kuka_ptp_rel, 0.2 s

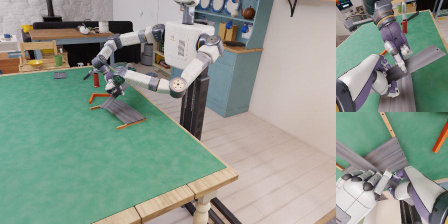R joints 60 59 -77 98 112 -76 107, 442 -176 125, -31 91 -27, -8 -31 -95, 1, tips 15 41 123, 23 58 125, 6 56 125, -11 43 56, -22 42 51. L joints 53 1 -61 71 75 -71 -11, 479 -166 106, -38 -9 -92, -29 96 3, 25, tips 16 -20 107, 17 -74 107, 6 -45 63, -10 -43 56, -22 -42 51. Torso joints 696. Base. Camera 1292 1006 733, -66 -59 -46, -69 72 6

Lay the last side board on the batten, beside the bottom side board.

R: GRIP(6.4)
R: SET_thumb({thumb_x 0.1, thumb_y -7.3, thumb_z 1.6})
R: SET_index({index_x 0.5, index_y 6.0, index_z 1.0})
R: SET_middle({middle_x 0.3, middle_y 5.9, middle_z 1.2})
L: GRIP(9.3)
